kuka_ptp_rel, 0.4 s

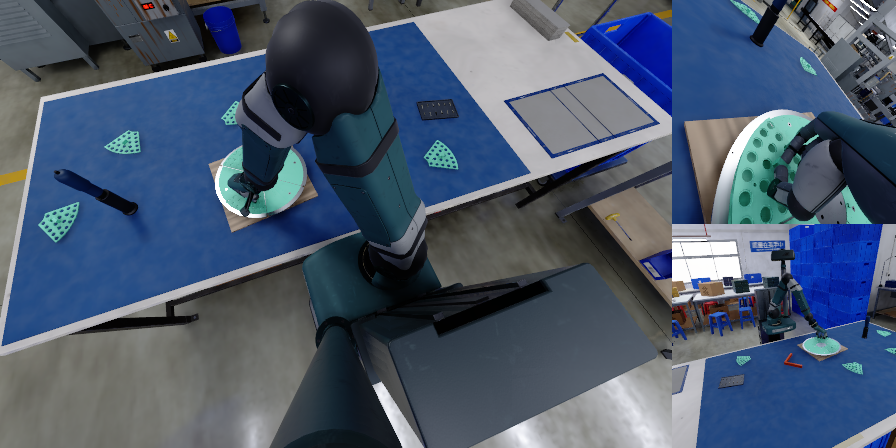R joints -40 21 133 -12 1, 408 310 28, 1 2 -100, 77 63 2, 0, tips 19 37 106, 19 56 107, 7 45 63. Torso joints 510. Base. Camera -7 155 676, 34 -12 -93, -33 -95 0

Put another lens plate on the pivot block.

PTP_REL {A1 0.23, A2 -0.11, A3 0.21, A4 -0.10, A5 -0.18}
